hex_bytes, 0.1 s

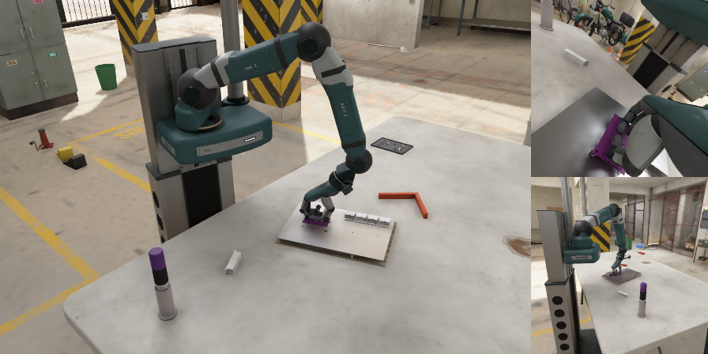R 122 783 1141, -5 98 -17, -92 2 39, 0, tips 18 35 106, 19 56 107, 7 43 71. Base. Camera 815, -2 48 88, 100 4 0

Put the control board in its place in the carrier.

7FE7FF81C800800800FFF800800800800800800800800800800800800
